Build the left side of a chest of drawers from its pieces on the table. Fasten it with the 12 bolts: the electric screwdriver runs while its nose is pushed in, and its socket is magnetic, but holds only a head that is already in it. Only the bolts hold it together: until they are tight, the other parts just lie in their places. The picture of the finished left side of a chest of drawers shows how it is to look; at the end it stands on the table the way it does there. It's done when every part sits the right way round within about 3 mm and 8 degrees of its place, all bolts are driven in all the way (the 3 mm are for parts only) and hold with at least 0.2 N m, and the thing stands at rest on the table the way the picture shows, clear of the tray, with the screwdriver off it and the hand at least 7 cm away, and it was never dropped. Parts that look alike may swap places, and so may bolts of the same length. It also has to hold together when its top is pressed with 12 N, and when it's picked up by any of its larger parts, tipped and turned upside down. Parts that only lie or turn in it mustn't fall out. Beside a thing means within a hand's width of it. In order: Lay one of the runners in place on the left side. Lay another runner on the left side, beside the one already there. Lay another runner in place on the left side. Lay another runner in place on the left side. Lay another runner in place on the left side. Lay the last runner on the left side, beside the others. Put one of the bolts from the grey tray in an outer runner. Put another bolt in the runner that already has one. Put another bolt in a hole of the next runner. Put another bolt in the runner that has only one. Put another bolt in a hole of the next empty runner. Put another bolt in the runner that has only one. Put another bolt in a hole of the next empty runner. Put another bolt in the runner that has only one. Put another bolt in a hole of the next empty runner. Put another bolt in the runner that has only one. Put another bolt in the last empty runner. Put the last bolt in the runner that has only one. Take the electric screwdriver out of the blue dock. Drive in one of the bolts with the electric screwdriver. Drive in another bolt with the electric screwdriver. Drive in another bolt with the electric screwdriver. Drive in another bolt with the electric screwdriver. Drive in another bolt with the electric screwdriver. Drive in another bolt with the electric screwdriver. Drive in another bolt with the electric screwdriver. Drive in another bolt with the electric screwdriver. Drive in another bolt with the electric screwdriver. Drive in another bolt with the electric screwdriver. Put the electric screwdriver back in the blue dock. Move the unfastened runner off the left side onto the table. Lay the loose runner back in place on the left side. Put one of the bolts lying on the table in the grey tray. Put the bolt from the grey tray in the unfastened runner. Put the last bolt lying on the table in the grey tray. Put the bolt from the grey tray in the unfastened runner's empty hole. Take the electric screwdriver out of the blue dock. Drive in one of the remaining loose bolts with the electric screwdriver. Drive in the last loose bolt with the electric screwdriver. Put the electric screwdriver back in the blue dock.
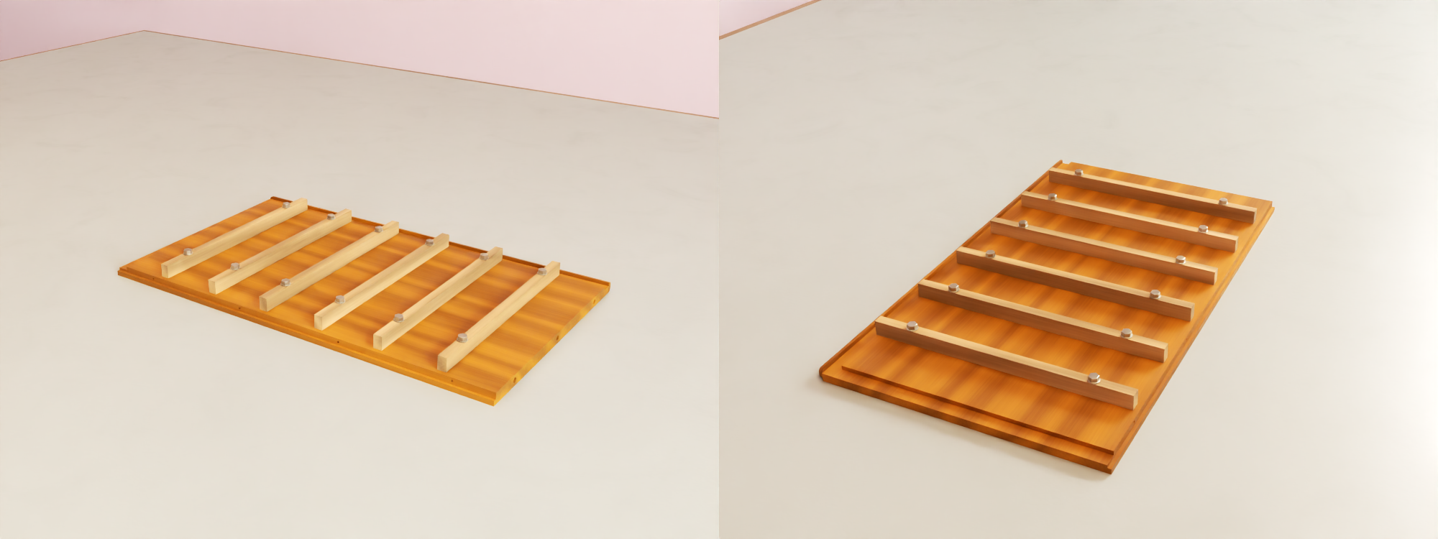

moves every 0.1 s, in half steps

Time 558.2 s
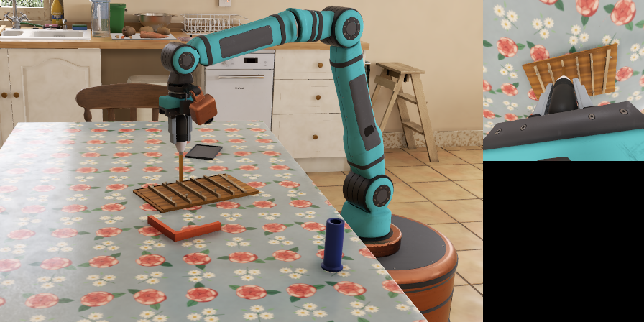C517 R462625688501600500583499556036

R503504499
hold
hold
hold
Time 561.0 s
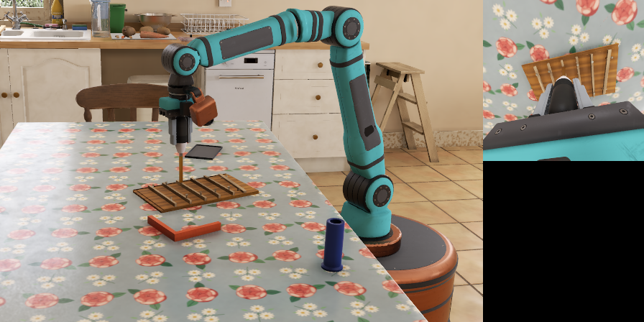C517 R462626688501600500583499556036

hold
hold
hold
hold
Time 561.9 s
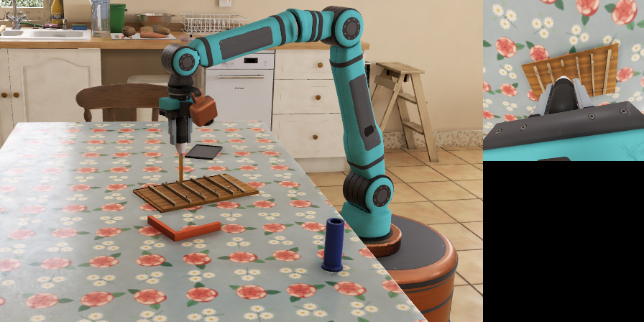C517 R462626688501600500583499556036

hold
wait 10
R502504501
hold
hold
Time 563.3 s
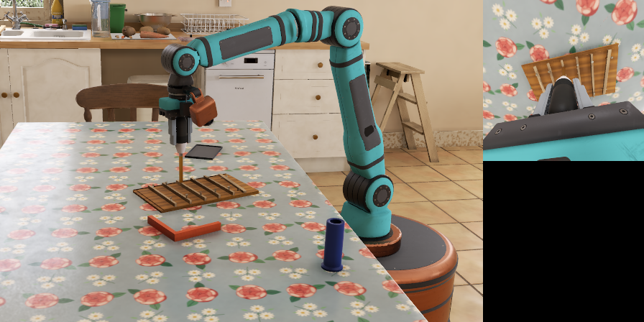C517 R462626688501600500583499556036

hold
hold
hold
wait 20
R503502499
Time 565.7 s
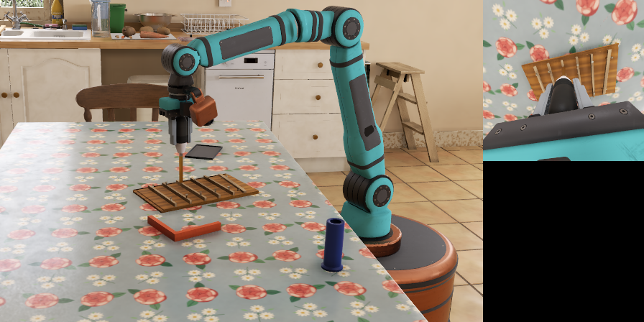C517 R462626688501600500583499556036

R505498496
R507496493503500502500
R510496488506500506500
R514498483509500508500
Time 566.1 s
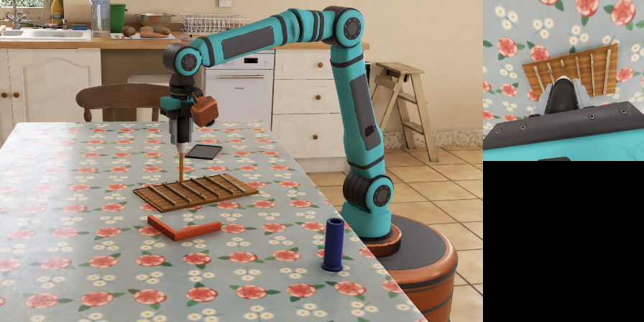C517 R462625687500600502583499556036

R517498478512500510500
R518500476514500511500
R520502473517500514500
R520504473517500514500
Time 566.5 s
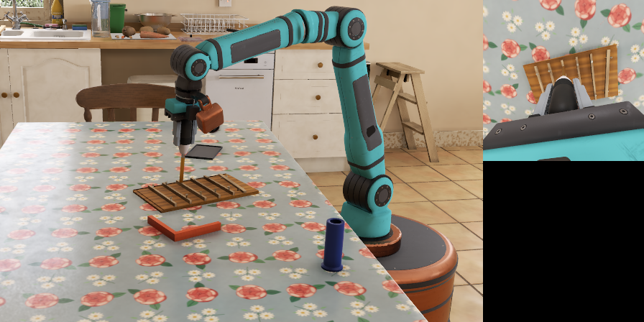C517 R465625684491599514583499556036

R520506473517500514500
R519506474518500512500
R519506474518500512500
R520506477518500512500
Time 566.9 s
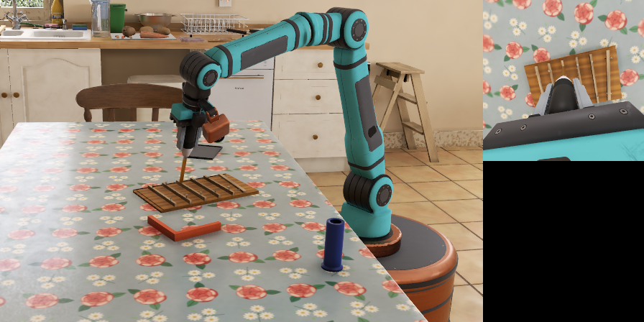C517 R467626680483595527583498556036

R517506480516500513500
R515504484512500510500
R510502488512500508500
R507498493508500505500
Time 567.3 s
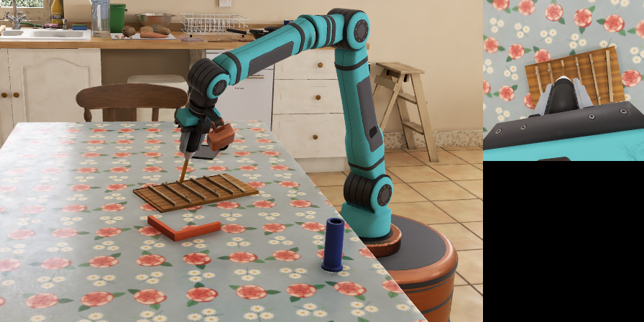C517 R469627677477591535583499556036

hold
R503490499503500502500
R504482498
R493472503492500495500
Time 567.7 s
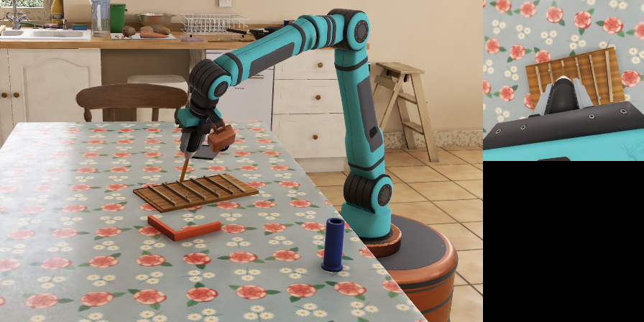C517 R469626677477590537583498556036

R479462510476500485500
R460460514466500478500
R447464511461500475500
R442474505463500476500
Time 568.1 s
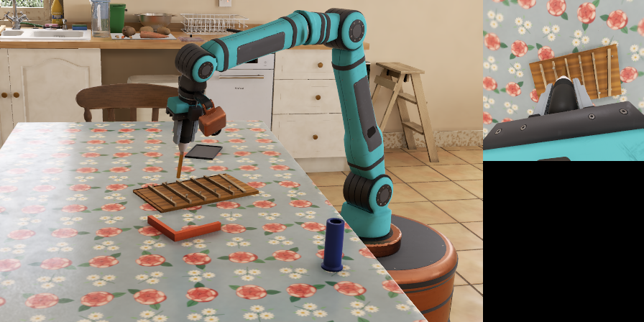C517 R465621678485596524583499556036

R441482500465500477500
R447488501468500479500
R456492505471500482500
R471494508478500486500
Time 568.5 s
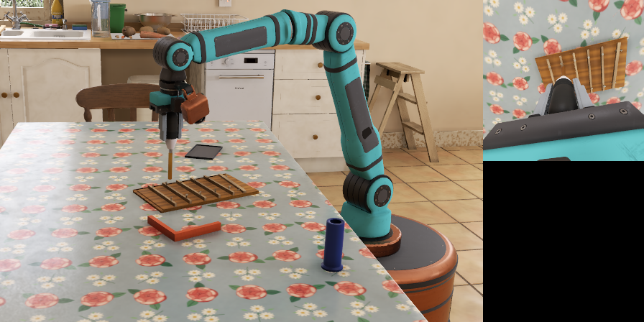C517 R455620678498600504583499556036

hold
hold
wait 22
R501496503
R497500508
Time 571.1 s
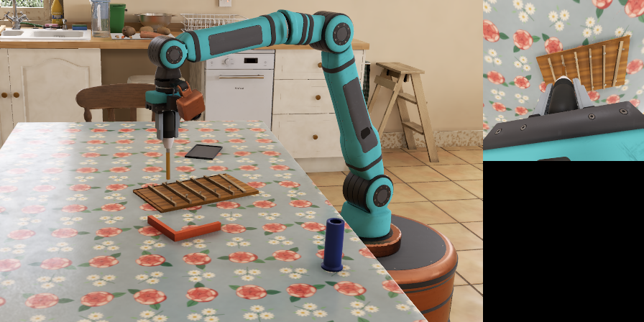C517 R454620679501600500583500556036

R495504511
R494506513
R494506510
R496504509
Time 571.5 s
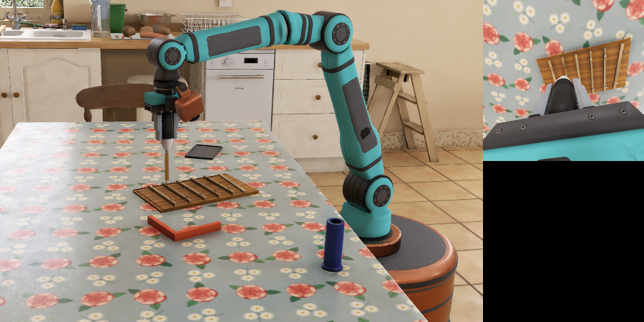C517 R452621681501600500583500556036

R498502506
hold
hold
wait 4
R502502501
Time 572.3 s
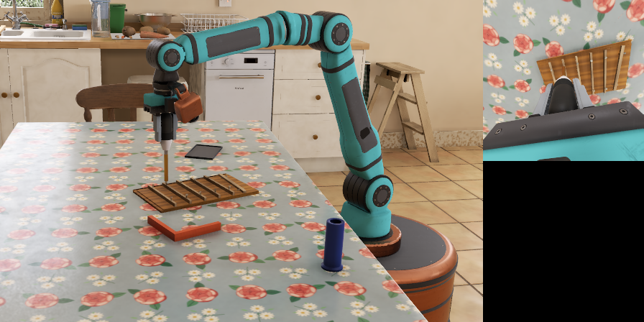C517 R452622682501600500583500556036

R503512502
R505514503
hold
R503506502
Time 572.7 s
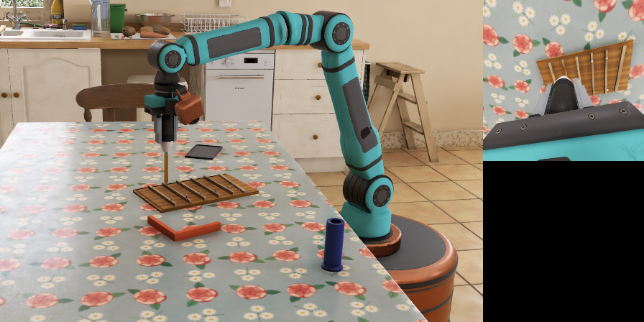C517 R452623682499600499583501556036

hold
hold
hold
hold
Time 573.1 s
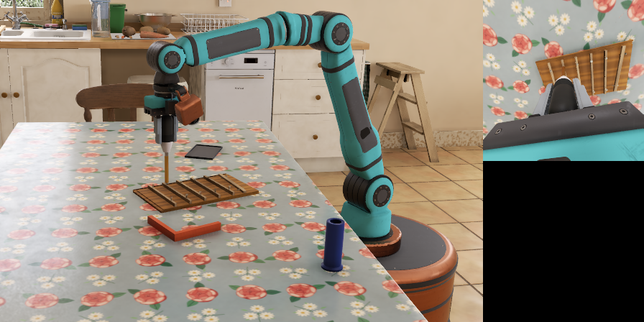C517 R452623682501600499583500556036

hold
R502504501
R502506501
hold
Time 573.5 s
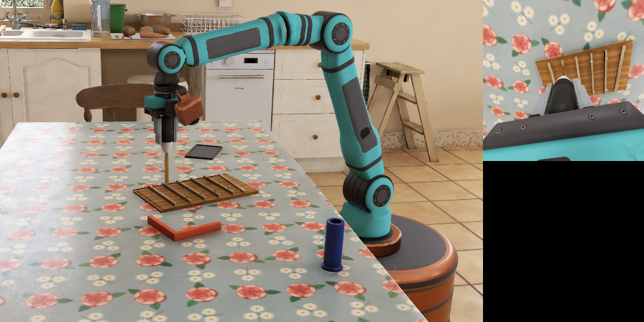C517 R452624682501600499583500556036

R502506501
R502508501
hold
hold
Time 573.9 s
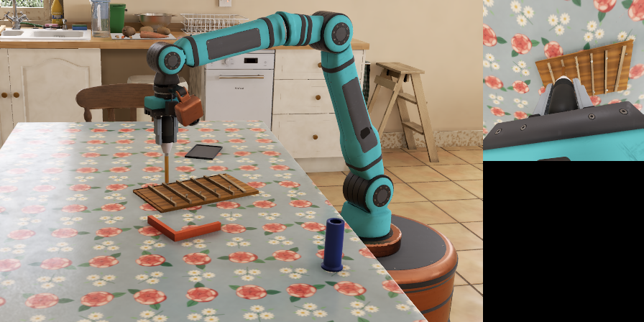C517 R452624682501600499583500556036

hold
hold
hold
hold
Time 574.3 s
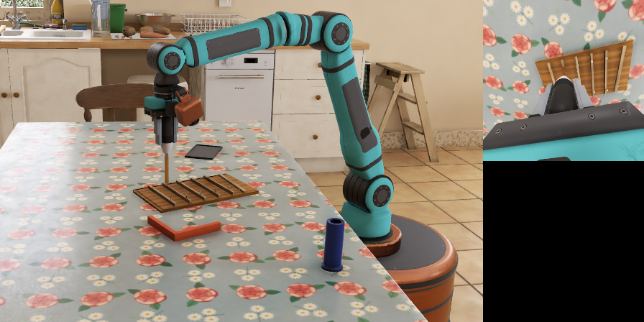C517 R452624682501600499583500556036

hold
hold
hold
R502506501
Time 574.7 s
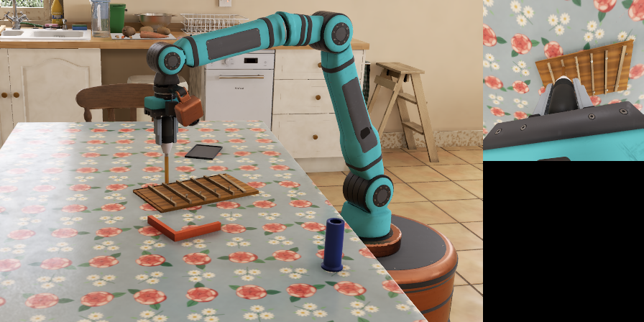C517 R452624682501600499583500556036

hold
hold
hold
R504506500
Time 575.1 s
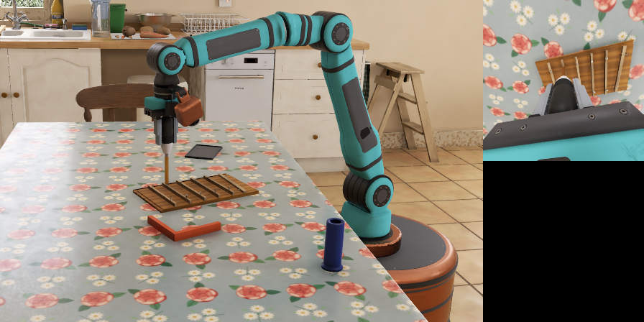C517 R452624682501600499583500556036

hold
hold
R502504501
hold
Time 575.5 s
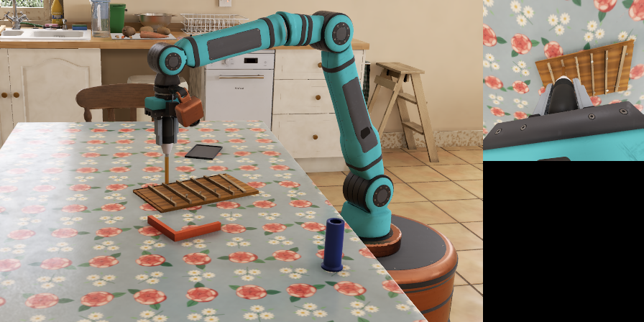C517 R452624682500600499583500556036

hold
R502506501
hold
hold
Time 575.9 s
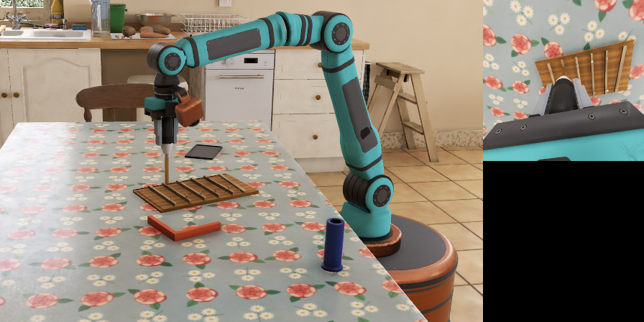C517 R452625682500600499583500556036

hold
hold
R502506501
hold
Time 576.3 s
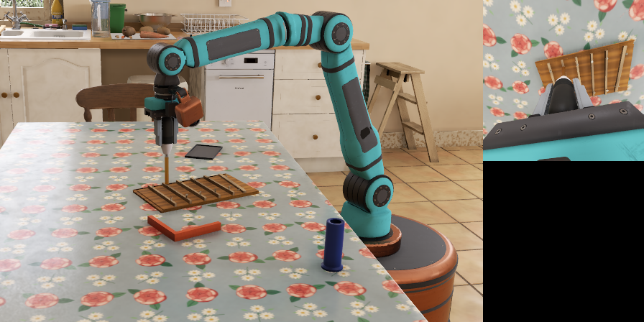C517 R452625682500600499583500556036

hold
hold
hold
hold
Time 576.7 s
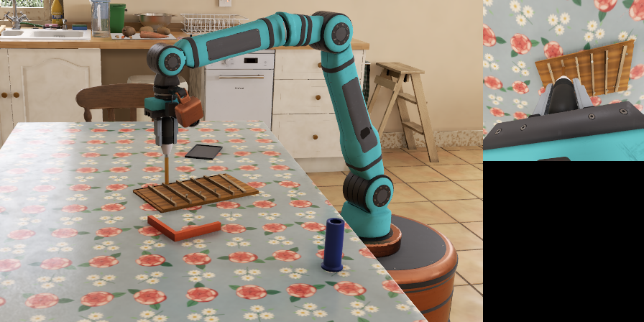C517 R452625682501600499583500556036

R502506501
hold
hold
R502506501
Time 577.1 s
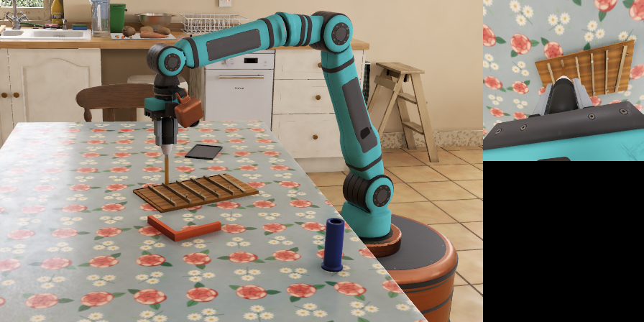C517 R452625682501600499583500556036

hold
hold
R502506501
hold
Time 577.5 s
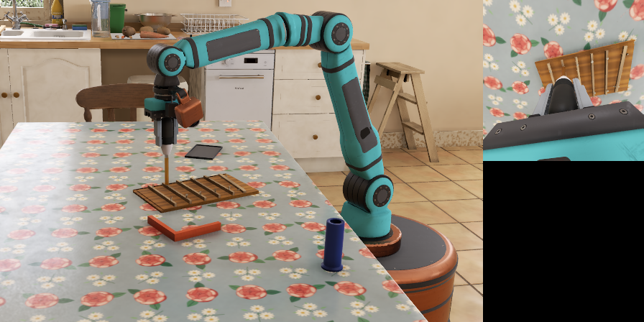C517 R452625682501600499583500556036

hold
hold
R503506502
hold
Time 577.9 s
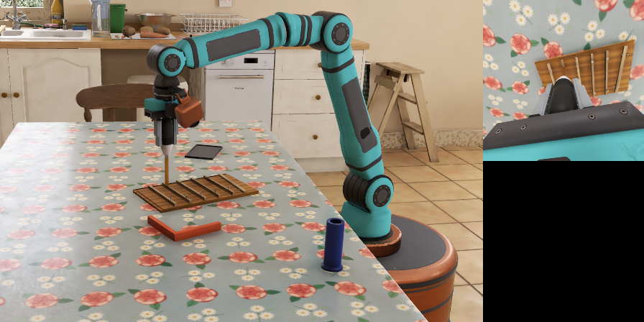C517 R452625682500600499583500556036

hold
hold
hold
R502506501
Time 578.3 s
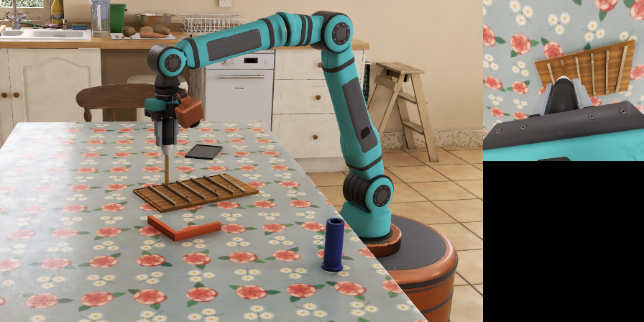C517 R452625682500600499583500556036

hold
hold
hold
hold
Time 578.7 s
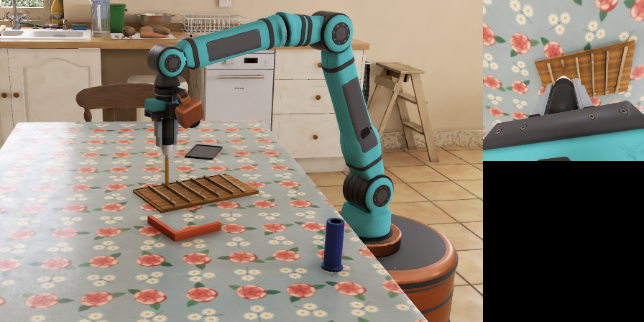C517 R452626682500600499582500557036

hold
hold
hold
hold
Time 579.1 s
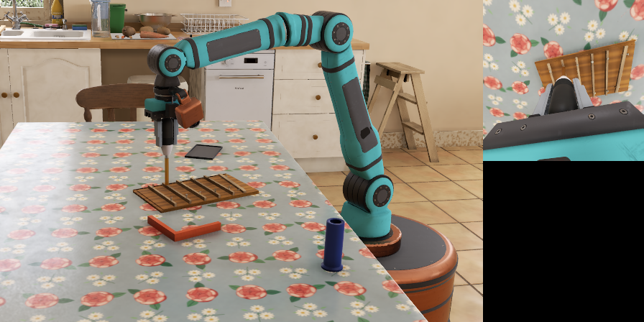C517 R452626682500600499583500556036

hold
hold
R502504501
R503500499
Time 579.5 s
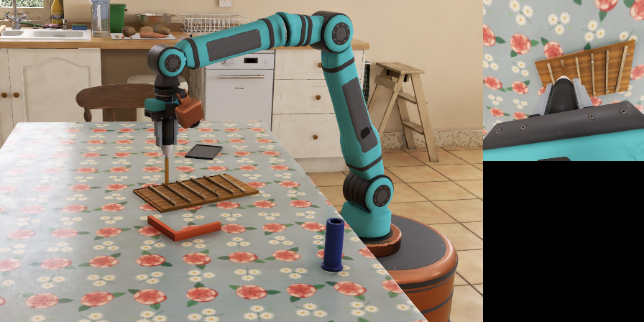C517 R452626682500600499583500556036

R505496496
R509494494503500502500
R513496487507500504500
R516496482510500506500
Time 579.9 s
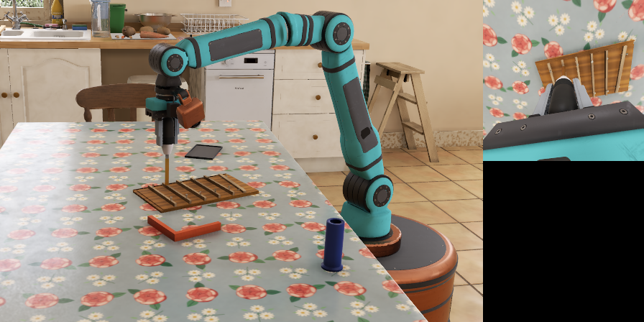C517 R453625681498600503583500556036

R519498479513500509500
R520500477515500510500
R522502474517500511500
R522502474518500512500
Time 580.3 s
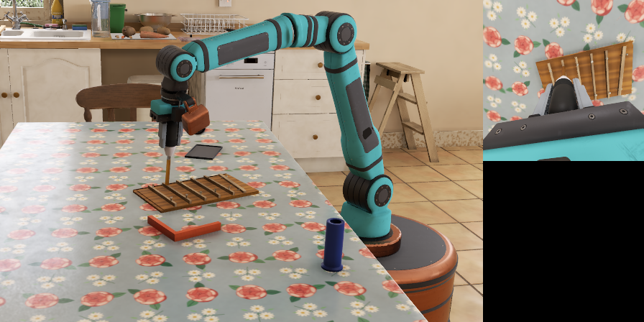C517 R455625678491599513583500556036

R523504472520500513500
R522506474520500513500
R522508474520500513500
R520508477518500512500
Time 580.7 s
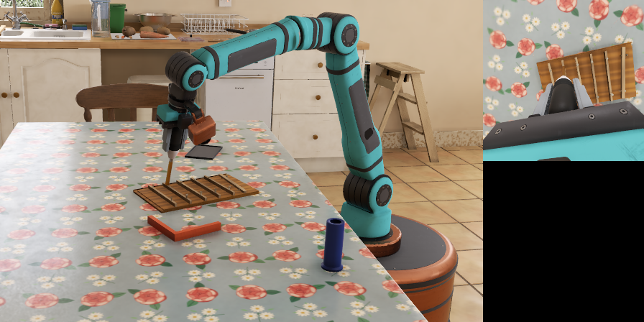C517 R458626674482595526582500557036

R516508479518500512500
R514506483515500510500
R510504488512502508500
R507500493508500505500
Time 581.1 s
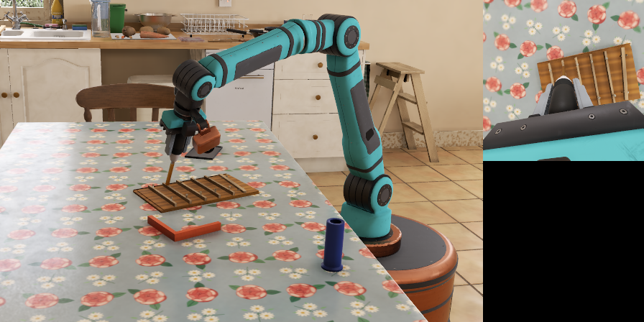C517 R460627671477591535583499556036

R504496498505500503500
R503490499
R503484499
R492472505490500494500
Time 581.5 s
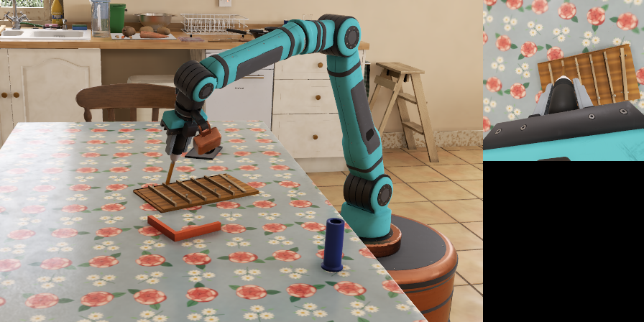C517 R460626670476590537583499556036

R478464512476500485500
R461460516467500477500
R451464514462500473500
R444474506464500474500
